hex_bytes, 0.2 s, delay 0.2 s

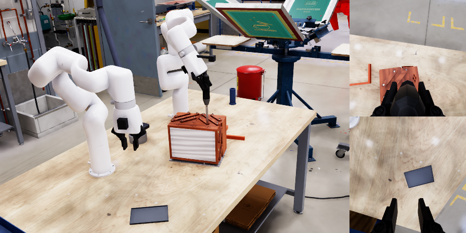R -209 617 1229, 0 100 0, 97 0 -23, 34. L 101 513 1569, 45 86 -23, -46 0 -89, 34. Camera 907, -3 39 92, 100 7 0

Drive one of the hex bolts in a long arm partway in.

8008008008008008009D4800800800800800800FFF
